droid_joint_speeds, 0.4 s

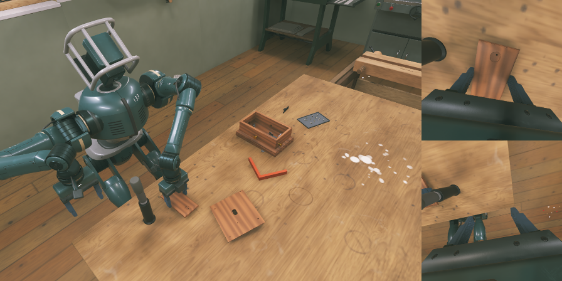R joints 132 71 -112 115 -70 102 43, 370 -330 202, 0 0 -100, 0 -100 0, 81. L joints 116 -7 -132 81 -50 57 65, 455 -47 29, 0 0 -100, -1 100 0, 74. Torso joints 254. Base. Camera 1054 -419 905, -55 53 -65, 72 69 -5

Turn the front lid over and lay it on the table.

[0.00, -0.01, 0.00, -0.01, 0.00, 0.00, 0.00, 0.26, -0.06, 0.01, 0.03, -0.02, -0.07, 0.02, 0.03, 0.42, -0.004, 0.000, 0.000, 0.000]
